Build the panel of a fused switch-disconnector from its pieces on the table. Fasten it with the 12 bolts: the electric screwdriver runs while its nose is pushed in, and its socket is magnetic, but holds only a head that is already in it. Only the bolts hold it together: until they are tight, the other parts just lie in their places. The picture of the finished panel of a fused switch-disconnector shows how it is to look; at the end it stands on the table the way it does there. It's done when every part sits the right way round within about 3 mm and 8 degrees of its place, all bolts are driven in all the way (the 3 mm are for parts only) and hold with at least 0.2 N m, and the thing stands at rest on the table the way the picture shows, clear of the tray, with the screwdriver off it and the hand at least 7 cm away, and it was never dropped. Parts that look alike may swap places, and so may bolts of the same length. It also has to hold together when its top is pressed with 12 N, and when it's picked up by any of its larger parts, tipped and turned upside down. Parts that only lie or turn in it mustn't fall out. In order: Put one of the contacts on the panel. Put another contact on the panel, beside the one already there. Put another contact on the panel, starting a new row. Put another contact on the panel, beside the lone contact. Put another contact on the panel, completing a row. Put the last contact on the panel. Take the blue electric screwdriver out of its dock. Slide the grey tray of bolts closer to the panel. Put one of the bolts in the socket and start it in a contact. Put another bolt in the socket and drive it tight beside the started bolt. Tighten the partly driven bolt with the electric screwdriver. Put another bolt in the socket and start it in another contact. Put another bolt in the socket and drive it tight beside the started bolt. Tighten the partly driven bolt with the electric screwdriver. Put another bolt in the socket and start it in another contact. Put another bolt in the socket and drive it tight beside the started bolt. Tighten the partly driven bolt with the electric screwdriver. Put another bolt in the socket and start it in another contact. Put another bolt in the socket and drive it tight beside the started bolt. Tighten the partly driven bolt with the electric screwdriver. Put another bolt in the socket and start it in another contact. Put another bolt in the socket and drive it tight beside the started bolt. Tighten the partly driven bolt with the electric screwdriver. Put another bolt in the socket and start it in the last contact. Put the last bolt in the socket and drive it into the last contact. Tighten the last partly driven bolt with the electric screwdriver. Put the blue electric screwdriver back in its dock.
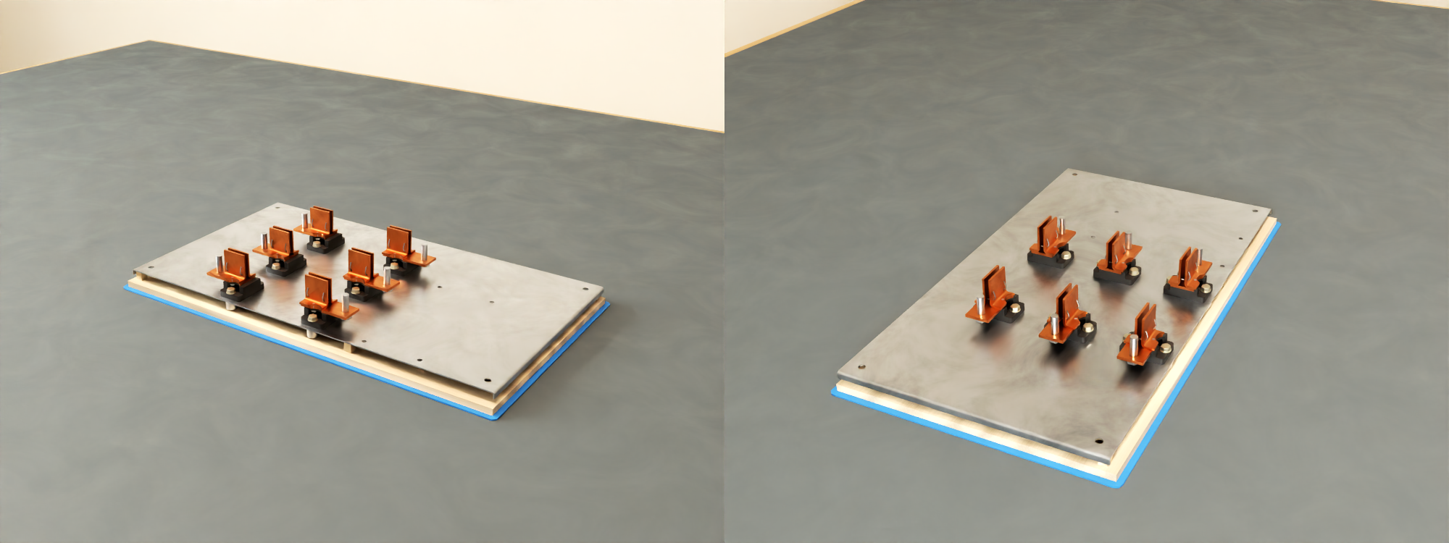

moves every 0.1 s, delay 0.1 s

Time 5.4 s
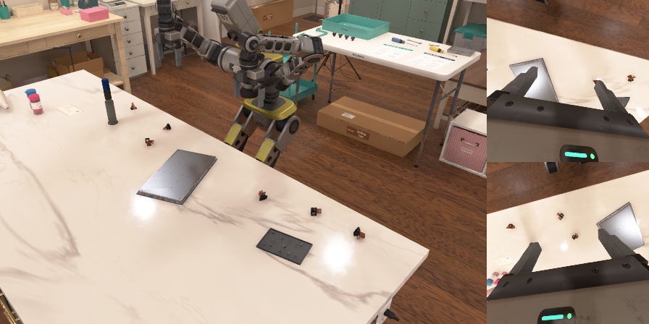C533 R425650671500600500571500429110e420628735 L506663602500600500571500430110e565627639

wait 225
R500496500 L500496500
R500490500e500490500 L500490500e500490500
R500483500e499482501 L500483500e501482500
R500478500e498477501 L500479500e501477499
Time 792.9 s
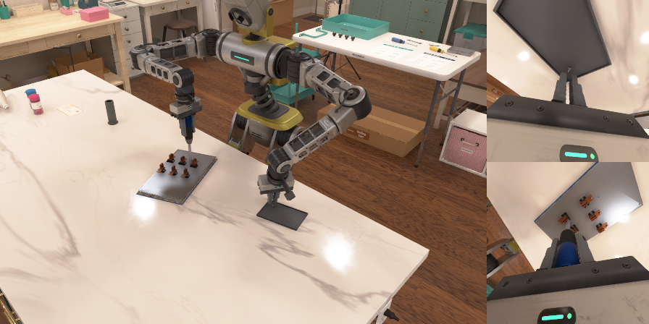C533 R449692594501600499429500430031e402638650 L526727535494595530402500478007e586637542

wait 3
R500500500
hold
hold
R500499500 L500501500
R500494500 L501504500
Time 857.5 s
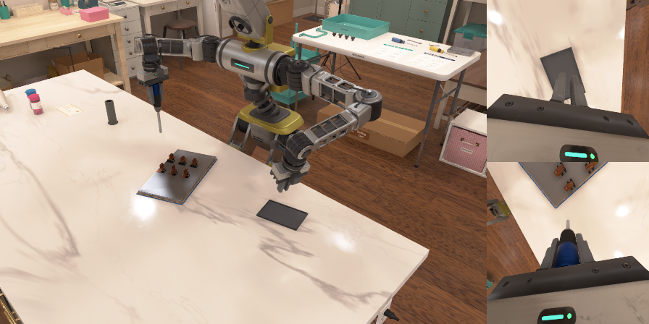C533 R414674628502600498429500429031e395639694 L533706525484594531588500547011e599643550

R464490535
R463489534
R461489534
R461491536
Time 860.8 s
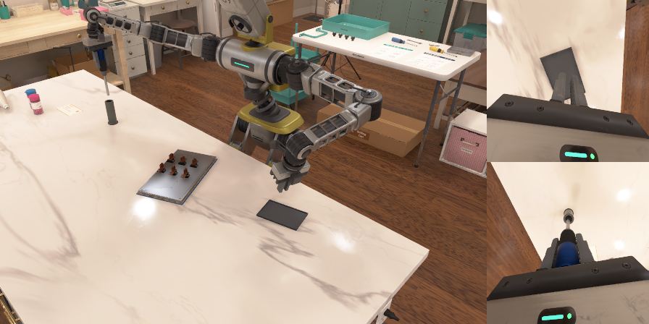C533 R346662692502600498429500429031e406635721 L533706525484594531589500547011e599642550

R501518498
R501529499
R499532500
R499532500
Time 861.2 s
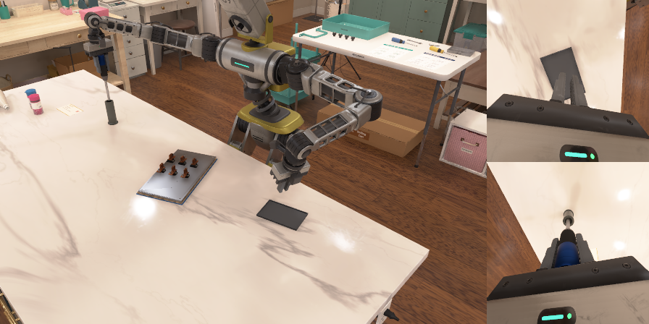C533 R347670691502600499429500429031e407637724 L533706525484594531589500547011e599642550

R500532501
R501532502
R499530501
R499525500
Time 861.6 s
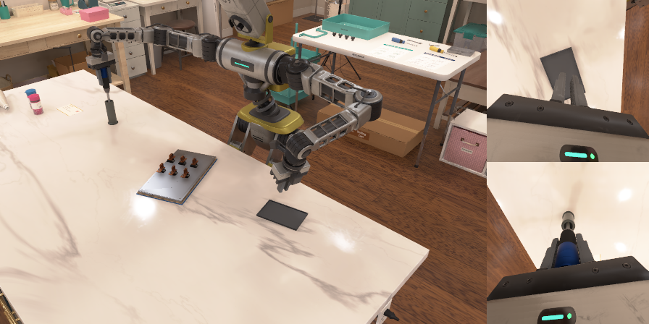C533 R346684692502600498429500429031e409639726 L533706525484594531589500547011e599642550

R500518500
R501512500
R500510501
R499508501
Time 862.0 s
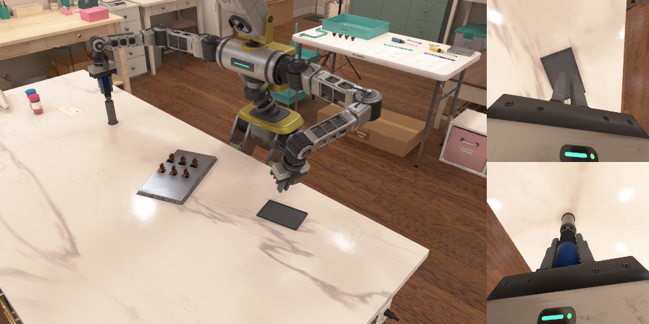C533 R346693692502600498429500429031e409639727 L533706525484594531589500547011e599642550

R500505500
R501502500
hold
R500501501500500500515
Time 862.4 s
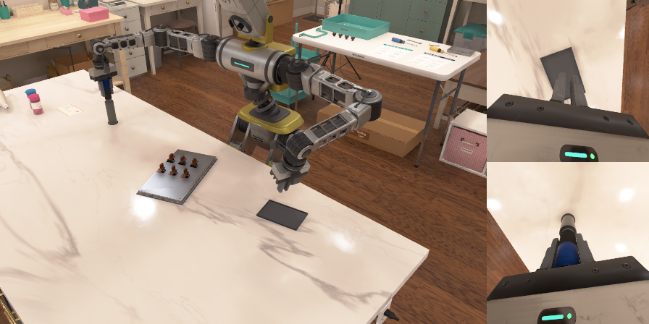C533 R346696692502600498429500429031e409640727 L533706525484594531589500547011e599642550

R500501500500500500509
R500500500
hold
R500500500500500500516
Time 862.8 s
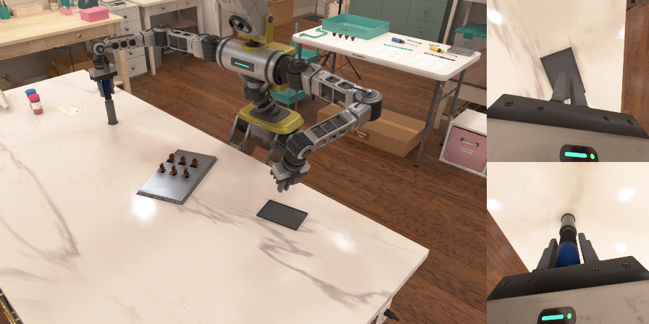C533 R346696692502600498429500429040e409640727 L533706525484594531589500547011e599642550

hold
hold
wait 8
R500497500
R500492499
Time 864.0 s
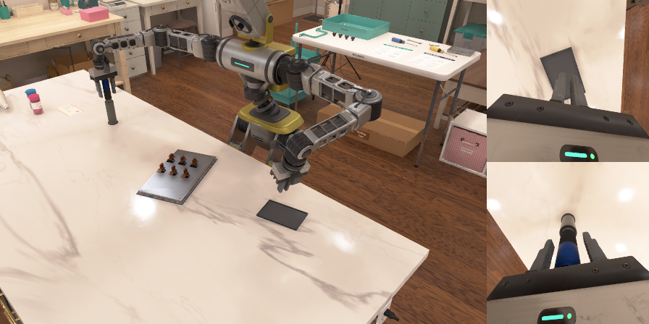C533 R346696692502600498429500429056e409640727 L533706525484594531589500547011e599642550

R500484499
R500473499
R500465499
R500461499
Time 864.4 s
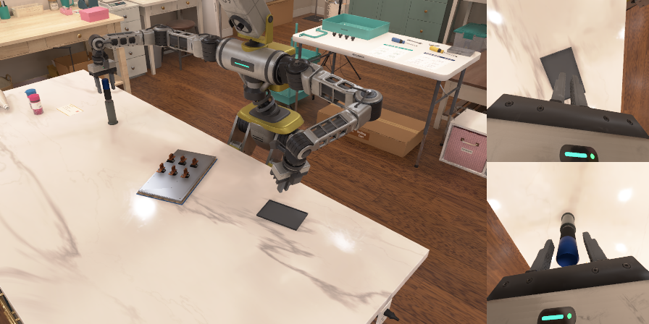C533 R346689692501600498429500429056e409639727 L533706525484594531589500547011e599642550

R499462500
R500466501
R501475500
R500487500
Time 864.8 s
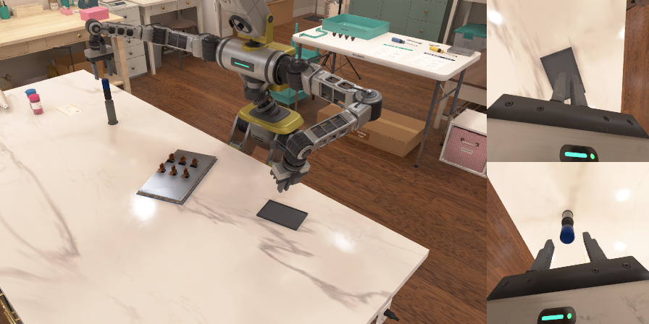C533 R346673692501600498429500429056e407638724 L533706525484594531589500547011e599642550

hold
hold
hold
hold
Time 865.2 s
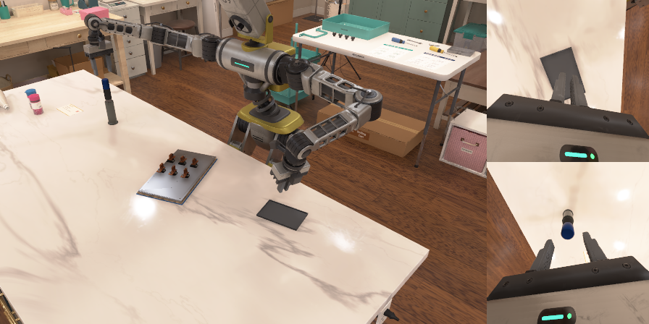C533 R346670692502600498429500429056e407637723 L533706525484594531589500547011e599642550

hold
hold
hold
hold
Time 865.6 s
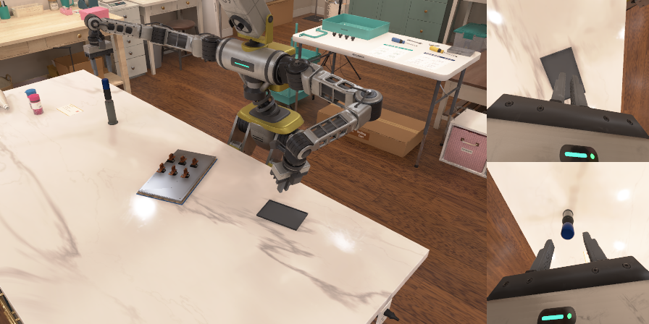C533 R346670692502600498429500429056e407637723 L533706525484594531589500547011e599642550

hold
hold
hold
hold
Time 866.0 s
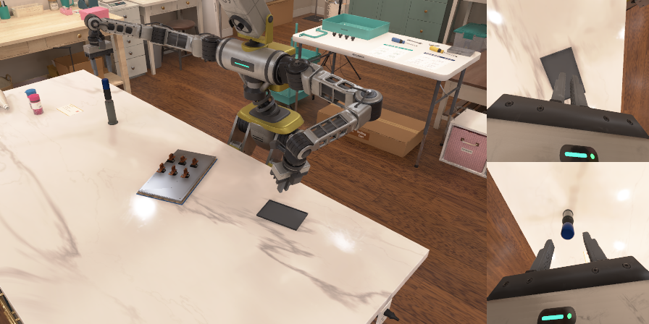C533 R346670692502600498429500429056e407637723 L533706525484594531589500547011e599642550

done
